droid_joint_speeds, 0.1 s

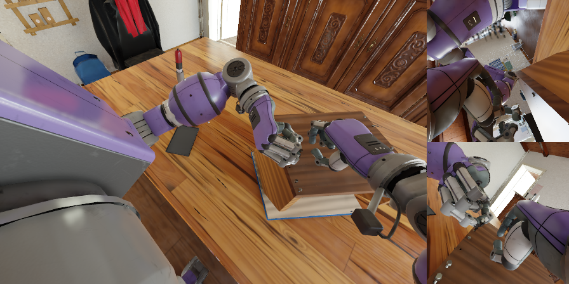R joints 59 28 -41 129 39 -62 11, 451 51 242, 30 38 -88, 50 72 48, 1, tips 18 35 107, 18 59 108, 6 43 74, -10 40 66. L joints 52 40 -22 109 125 -84 -147, 399 55 263, 30 -92 -23, 95 31 0, 0, tips 18 -39 106, 19 -52 108, 7 -44 71, -10 -41 63. Torso joints 432. Base. Head 44 52. Camera 139 52 547, 44 43 -79, 70 -71 0

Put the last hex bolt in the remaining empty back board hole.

[0.00, 0.00, 0.00, 0.00, 0.00, 0.00, 0.00, 0.98, 0.000, 0.000, 0.000, 0.000, 0.000, 0.000, 0.000, 0.000, 0.000, 0.000, 0.000, 0.000, -0.12, -0.02, -0.01, -0.07, -0.06, -0.03, -0.16, 1.00, 0.000, 0.000, 0.000, 0.000, 0.000, 0.000, 0.000, 0.000, 0.000, 0.000, 0.000, 0.000, 0.000, 0.000, 0.000, 0.00, 0.00, 0.00]
